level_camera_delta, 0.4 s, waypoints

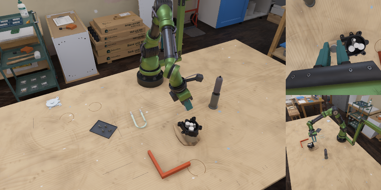R 170 635 667, 38 92 12, 29 0 -96, 20. Camera 783, -3 65 76, 100 4 0

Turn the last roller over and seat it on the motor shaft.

R522506453500492499492
